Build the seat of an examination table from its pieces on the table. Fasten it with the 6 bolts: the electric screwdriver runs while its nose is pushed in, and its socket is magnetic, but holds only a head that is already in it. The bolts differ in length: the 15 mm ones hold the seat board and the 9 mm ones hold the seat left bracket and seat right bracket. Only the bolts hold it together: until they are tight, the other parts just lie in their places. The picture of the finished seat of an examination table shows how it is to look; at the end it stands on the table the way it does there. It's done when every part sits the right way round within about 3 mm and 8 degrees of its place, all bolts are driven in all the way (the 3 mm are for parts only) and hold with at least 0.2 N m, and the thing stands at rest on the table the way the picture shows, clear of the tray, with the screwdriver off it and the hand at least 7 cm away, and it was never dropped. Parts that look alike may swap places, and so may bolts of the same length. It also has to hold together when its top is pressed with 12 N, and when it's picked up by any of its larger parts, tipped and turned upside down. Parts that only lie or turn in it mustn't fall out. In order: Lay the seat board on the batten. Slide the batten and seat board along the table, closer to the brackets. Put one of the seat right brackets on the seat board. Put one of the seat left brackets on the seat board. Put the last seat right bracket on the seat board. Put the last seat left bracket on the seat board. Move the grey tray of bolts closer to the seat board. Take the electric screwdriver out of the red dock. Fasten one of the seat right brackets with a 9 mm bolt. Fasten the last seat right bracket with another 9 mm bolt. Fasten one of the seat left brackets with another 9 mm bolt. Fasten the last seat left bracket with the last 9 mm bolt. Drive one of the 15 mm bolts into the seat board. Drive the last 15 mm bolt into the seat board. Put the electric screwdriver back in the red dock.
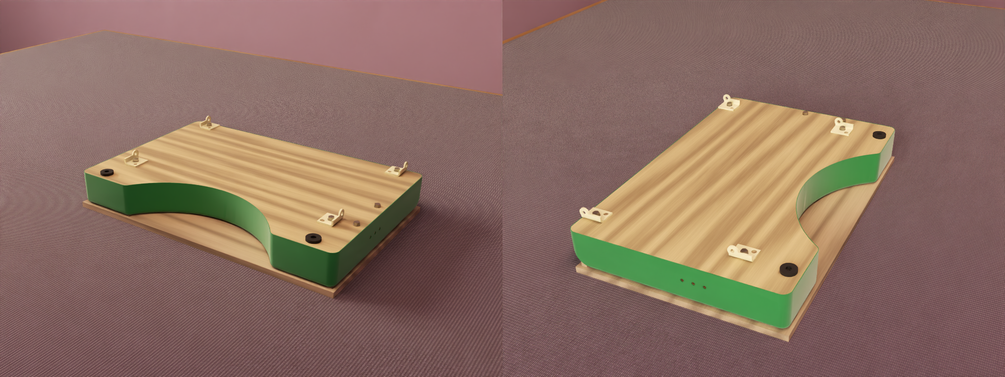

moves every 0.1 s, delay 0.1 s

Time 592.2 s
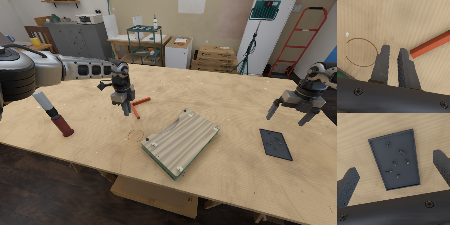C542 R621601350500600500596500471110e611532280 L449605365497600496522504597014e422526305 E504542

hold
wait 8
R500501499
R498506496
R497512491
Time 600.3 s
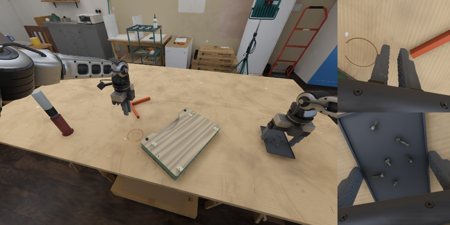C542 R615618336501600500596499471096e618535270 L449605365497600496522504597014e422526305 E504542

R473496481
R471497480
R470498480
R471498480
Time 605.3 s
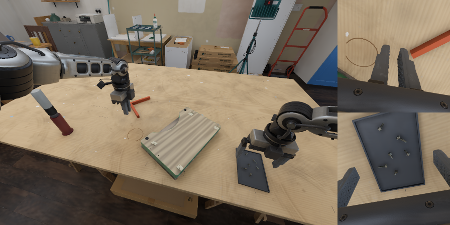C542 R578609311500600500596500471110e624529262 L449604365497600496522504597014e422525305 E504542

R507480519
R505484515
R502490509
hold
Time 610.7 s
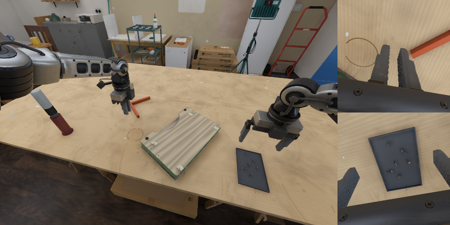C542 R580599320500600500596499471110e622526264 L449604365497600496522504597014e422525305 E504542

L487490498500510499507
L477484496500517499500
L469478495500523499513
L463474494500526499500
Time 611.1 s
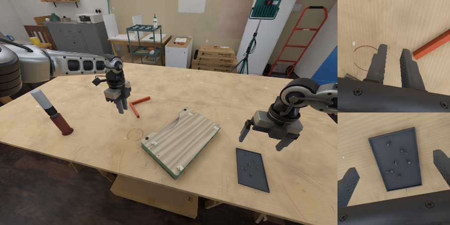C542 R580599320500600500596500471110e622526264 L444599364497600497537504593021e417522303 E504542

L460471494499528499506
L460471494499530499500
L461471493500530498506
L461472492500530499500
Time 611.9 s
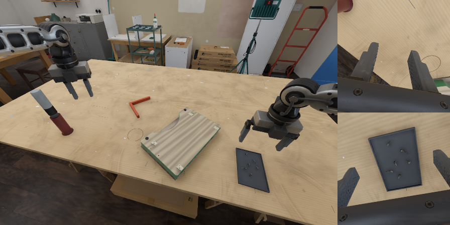C542 R580599320500600500596500471110e622526264 L410575358499600499595502532045e396515288 E504542

L460471495500530500506
L461471494500530499500
L461472494500529499504
L464476494500527500500
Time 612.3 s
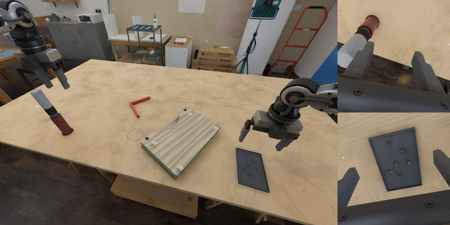C542 R580599320500600500596500471110e622526264 L393562355500600500599500488057e392513283 E504542

L470481494500524500500
L480493496500517500500
L489505498500509500500
L495507500
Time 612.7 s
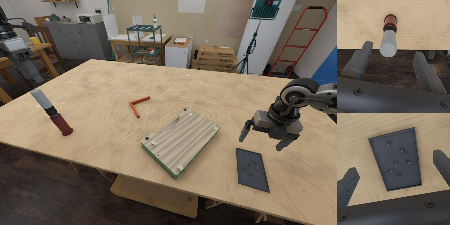C542 R580599320500600500596500471110e622526264 L380555352500600500590500456061e391512282 E504542

L498503500500500501504
hold
L500500500501500500497
hold
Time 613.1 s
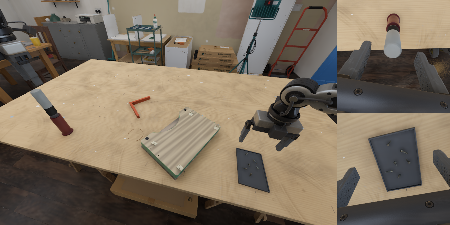C542 R580599320500600500596500471110e622526264 L379557352499600500589500454065e391512282 E504542

hold
hold
hold
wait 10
L500505498e499498498
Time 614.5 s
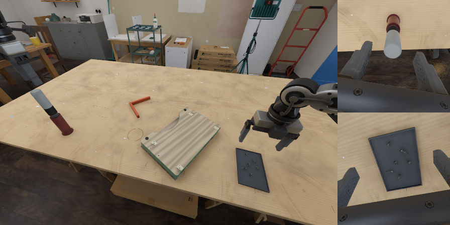C542 R580599320500600500596499471110e622526264 L379557352500600500588500453062e391512282 E504542

Re500497500 L498512495
L497518493
L496523492
L497527494
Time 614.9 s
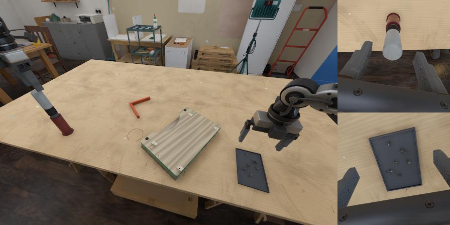C542 R580600320500600500596500471110e622526265 L378563350500600500588500453062e388513279 E504542

L499526498
L500527500
L500528501
L500525501
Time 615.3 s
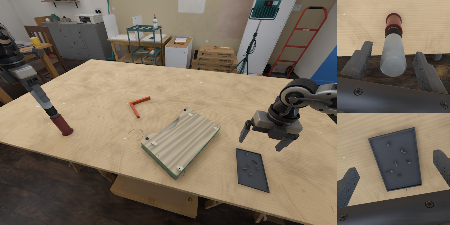C542 R580600320500600500596500471110e622526264 L377575349500600500588500453062e386517277 E504542

L501520500
L501513500
hold
hold
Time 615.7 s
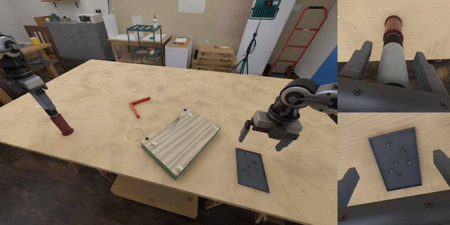C542 R580600320501600500596499471110e622526264 L378582349500600500588500453062e385521278 E504542

L500499500500500500460
L500500500500500500460
L500500500500500500460
L500500500500500500468
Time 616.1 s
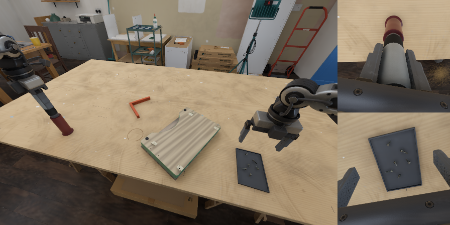C542 R580600320500600500596499471110e622526264 L378582349500600500588500453032e385521278 E504542

hold
L500497500
L500493500
L500485500
L500479500
L500473500
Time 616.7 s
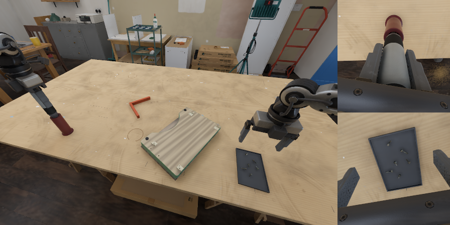C542 R580600320501600500596499471110e622526264 L378579349500600500589500453032e385520277 E504542

L500468500
L500465501
L500465500
L500466499
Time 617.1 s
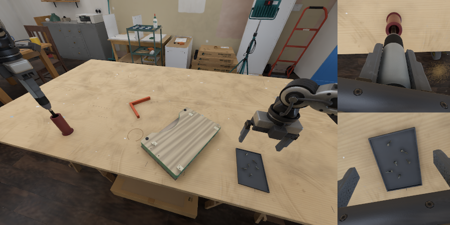C542 R580600320501600500596499471110e622526264 L377567349500600501588500453032e387516278 E504542

L500467499
L500471500
L500479500
L500487500
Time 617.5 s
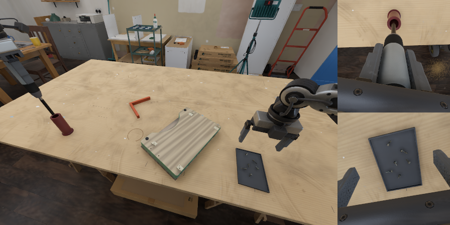C542 R580600320501600500596499471110e622526264 L377553349500600500589500453032e389511279 E504542

hold
hold
hold
hold
hold
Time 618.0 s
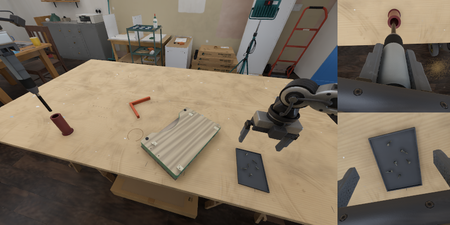C542 R580600320501600500596499471110e622526264 L377550349500600500589500454032e390510279 E504542

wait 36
L501499500
L506499497
L514498494500501500500
L524498490
L533498486499501500500
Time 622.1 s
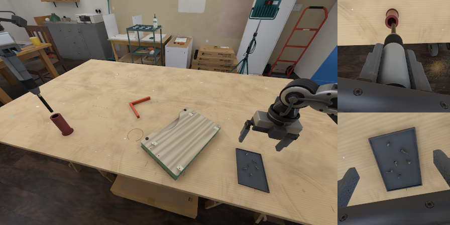C542 R580600320501600500596499471110e622526264 L380550348500600500588501453032e388510277 E504542

L538499484499502500500e492498487
L541499483
L542499483500501499500
L541499483500502499500
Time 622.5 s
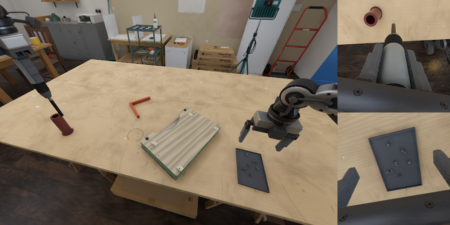C542 R580600320501600500596499471110e622526264 L396550342499600500587501451032e385510272 E504542

L540498483
L540499483500501500500e502495498
L540499483499502500500
L541499483
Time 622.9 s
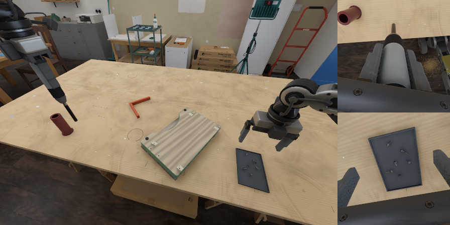C542 R580599320501600500596499471110e622526264 L413550335499600501586501449032e384508270 E504542

L541498484500502500500
L541499484
L540499484500501499500e509490508
L537500486500501499500
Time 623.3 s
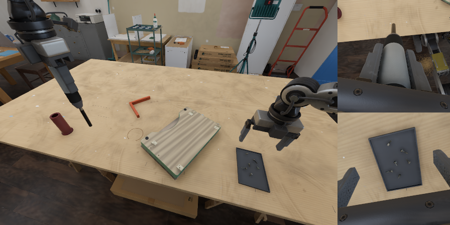C542 R580599320501600500596499471110e622526264 L433549327499600500585501447032e388504274 E504542

L529500488
L521500491499501500500
L512499495
L505499499500501500500
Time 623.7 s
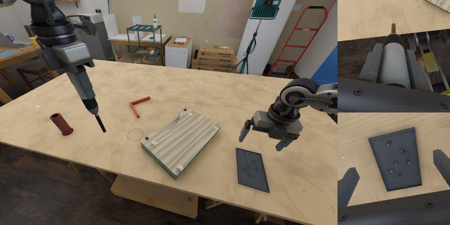C542 R580600320501600500596499471110e622526264 L444550323500600500584500446032e390503276 E504542

hold
hold
hold
hold
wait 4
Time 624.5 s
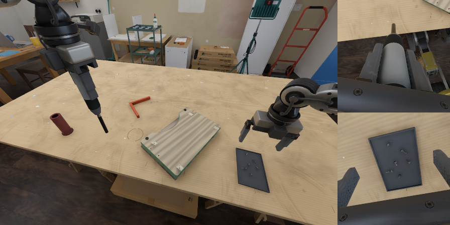C542 R580599320501600500596499471110e622526264 L445550323500600500584500445032e391502277 E504542

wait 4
R501500500 B500500496
R505500497500501500500 L504499502500501500500 B500500485
R512500491500503500500 L512499505500503500500 B500500470
R518500484500505501500 L521498508500505500500 B500500454
R520500481500506501500 L524498510500506500500 B500500442
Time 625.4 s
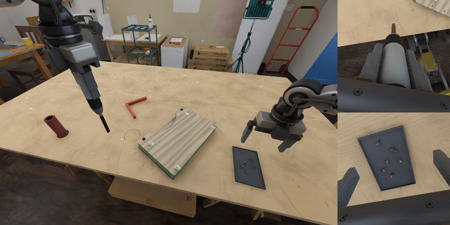C542 R583599318501600500595499469110e624526262 L448550324500600500582500443032e393502278 E504542

R519500482500506500500 L523499509500506500500e518492513 B500500434
R515500485500505500500 L518499507500505500500 B500500431
R510500490500503500500 L511499504501503500500 B500500430
L504499501 B500500434
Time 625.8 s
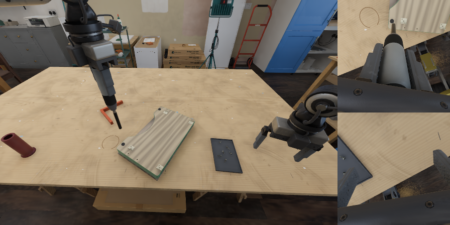C542 R590599311500600500592500461110e628528251 L457550328500600499577500437032e400499284 E504542

R498500501 L498499499 B500500443
R492500507500498500500 L491499497500498500500 B500500455
R487500513500496500500 L484499494500496500500 B500500468
R482499517500495499500 L479499492500494500500 B500500484
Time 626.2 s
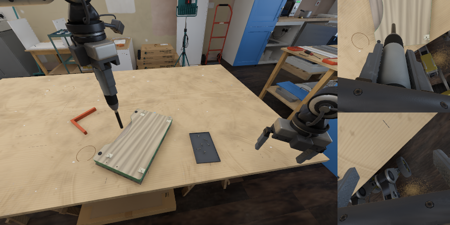C542 R590600311500600500592500461110e627528252 L456550328500600500577500437032e399499284 E504542

R479499518500494499500 L477499490500493500500
R481500517500494500500 L478499490500494500500
R487500512500496500500e492495517 L485499493500496500500
R494500506500498500500 L494499496
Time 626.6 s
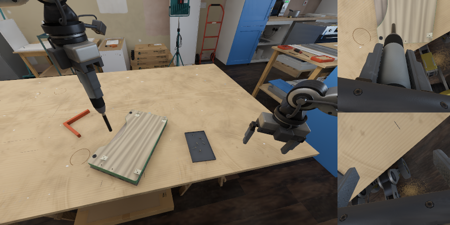C542 R582599318500600500595500469110e623527262 L447550324500600500583500444032e392502278 E504542

R498500502 L499499498
L499500499
hold
hold
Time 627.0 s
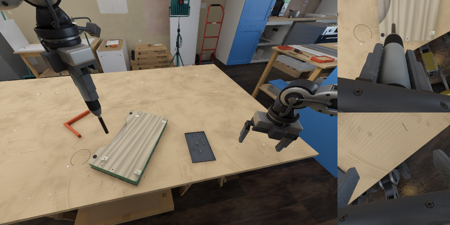C542 R580600320500600500596499471110e622527264 L445551323499600500584500445032e391503276 E504542

hold
R500500500
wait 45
R497500500500500500492
R489501501500501500500
R479503501500502500476
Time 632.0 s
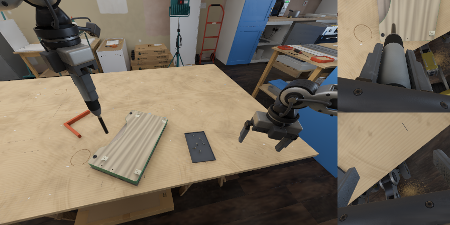C542 R580600320500600500596500471109e622527265 L445551323500600500584500445032e391503276 E504542

R469505501500503500500
R461506501500504500479
R456505502500504500500
R453505502500504500479
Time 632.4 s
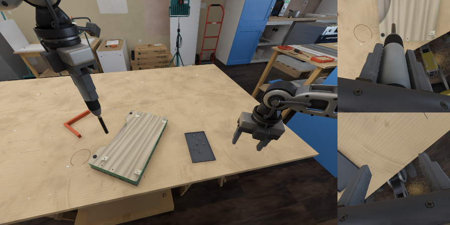C542 R567602320501600500594499466063e617527272 L445551323499600500584501445032e391503276 E504542

R452505503500504500500e472499531
R453505504500504501479
R454505504500504501500
R458508503500504500489
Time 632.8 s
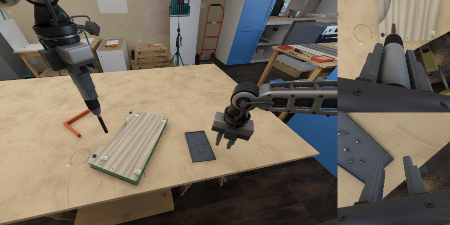C542 R547603321501600500592499461021e605526285 L445550323500600500584500445032e391502276 E504542

R465513502500503500500
R476516502500502501500
R488516501
R497512500501501500500
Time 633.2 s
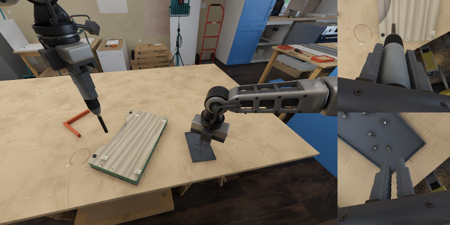C542 R532609322500600499590499457009e593530294 L445550323500600500584500445032e391502276 E504542

R500506500
hold
hold
hold
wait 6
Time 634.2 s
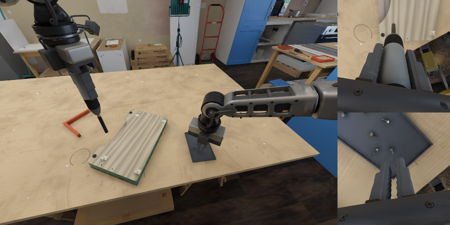C542 R531612322500600500590500456009e592532294 L445550323500600500584500445032e391502276 E504542

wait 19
R500502500
R500507500500501500500
R500512500
R499514500500502500500
R499513500500502500500
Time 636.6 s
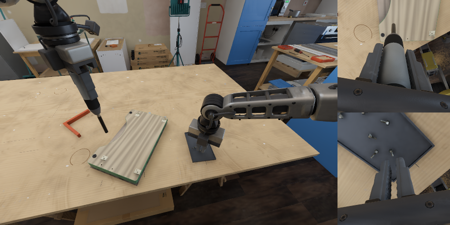C542 R531614322500600500589500455009e592533295 L445550323500600500584500445032e391502276 E504542

R499509500
R500506500
R500505500
R500505500
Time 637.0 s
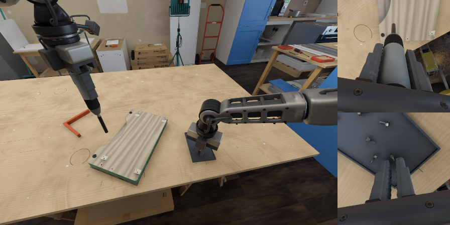C542 R531619322501600500588499453009e591536295 L445550323500600500584500445032e391502276 E504542

R500505500
R500504501
hold
hold
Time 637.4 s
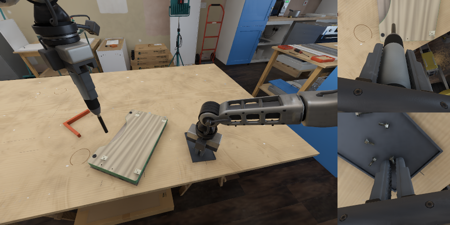C542 R531621323501600500588499453009e590537295 L445550323500600500584500445032e391502276 E504542

R500501500500501500491
hold
hold
hold
hold
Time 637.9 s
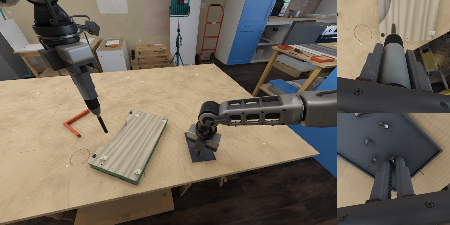C542 R531620322501600500588499453009e590537295 L445550323500600500584500445032e391502276 E504542

hold
hold
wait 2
R501498500
R501493499
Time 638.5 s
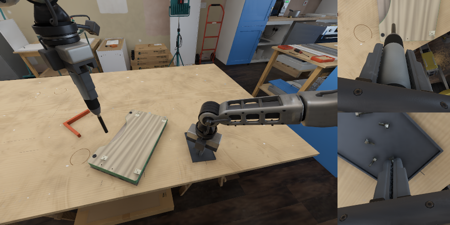C542 R530620322500600500588499453002e590537295 L445550323500600500584500445032e391502276 E504542

R500486500
R499481501
R499482500
R500485500
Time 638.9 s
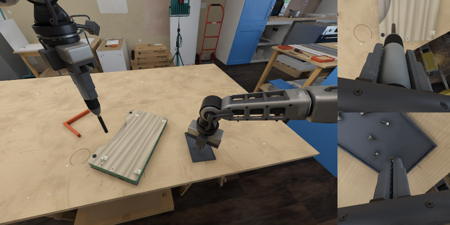C542 R530614323500600500588500453002e591534295 L445550323500600500584500445032e391502276 E504542

R500491500
hold
hold
R500500500
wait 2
R500498500500499501500 L501499500
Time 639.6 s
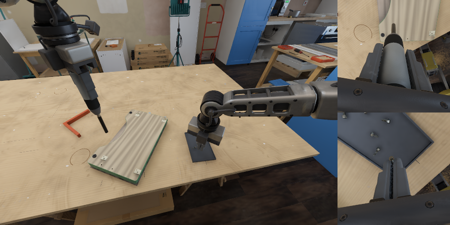C542 R530611322501600500588499453002e592532295 L445550323500600500584500445032e391502276 E504542

R499491501501497502500 L508499502
R496484502503494504500 L516498505
R489484503508487509500 L527498508
R483488504512480514500 L535498511
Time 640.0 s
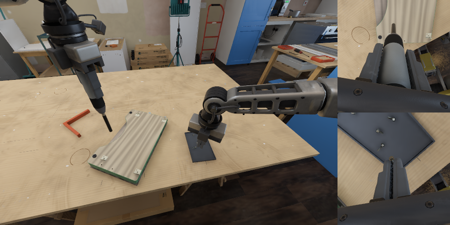C542 R528606323493600505592508463002e595530293 L452550325500600500584500445032e396500281 E504542

R481493505515477515500e517503488 L542498512
R481495506517477515500 L546498513e537490523
R481495506519478514500 L547497514500500499500
R481495506521478513500 L547496514
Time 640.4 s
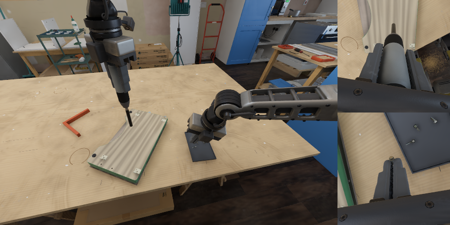C542 R521603325470593520595531496002e600531289 L468549330499600500584500445032e407498288 E504542

R481496505522479512500 L543498512
R481495506523480511500 L537498511
R481494505525481510500 L527499508
R481493505526483509500 L518499506
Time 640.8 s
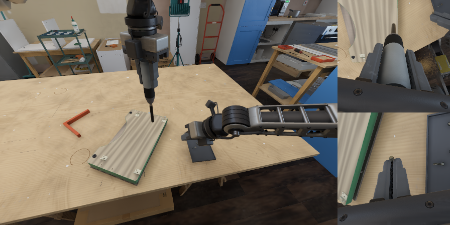C542 R512602328446577535583542537002e606537285 L486549336500600500584500445032e423496297 E504542

R482493505527485508500 L509499503
R482493505528485508500
R481493504529487507500e501547481
R480493505530489506500e496556476 Le500497498
